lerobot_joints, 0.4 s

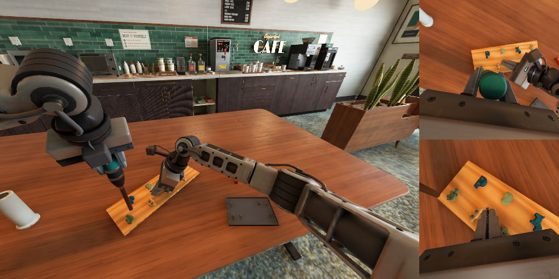R joints 63 7 -65 70 -100 69 -38, 499 105 29, -1 59 -80, 100 1 0, 2. L joints 104 42 -83 120 -96 102 -84, 424 158 213, 38 14 -91, 34 -94 0, 32. Torso joints 299. Base. Head -10 31. Camera 129 -16 436, 85 -16 -51, -18 -98 0
{"right_j1.pos": 63.2, "right_j2.pos": 7.3, "right_j3.pos": -65.4, "right_j4.pos": 69.9, "right_j5.pos": -100.2, "right_j6.pos": 69.2, "right_j7.pos": -38.5, "right_grip.pos": 2, "left_j1.pos": 104.4, "left_j2.pos": 41.7, "left_j3.pos": -82.8, "left_j4.pos": 119.7, "left_j5.pos": -96.3, "left_j6.pos": 102.4, "left_j7.pos": -84.4, "left_grip.pos": 29, "t1.pos": 298.6, "forward.pos": 0.0, "left.pos": 0.0, "turn_left.pos": 0.0, "pan.pos": -10.4, "tilt.pos": 30.5}

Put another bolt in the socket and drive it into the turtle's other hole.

{"right_j1.pos": 56.7, "right_j2.pos": 11.3, "right_j3.pos": -50.8, "right_j4.pos": 64.4, "right_j5.pos": -77.7, "right_j6.pos": 74.2, "right_j7.pos": -65.5, "right_grip.pos": 4, "left_j1.pos": 113.7, "left_j2.pos": 25.7, "left_j3.pos": -87.8, "left_j4.pos": 100.5, "left_j5.pos": -90.8, "left_j6.pos": 100.2, "left_j7.pos": -87.0, "left_grip.pos": 20, "t1.pos": 299.3, "forward.pos": 0.0, "left.pos": 0.1, "turn_left.pos": 0.0, "pan.pos": -10.4, "tilt.pos": 30.5}
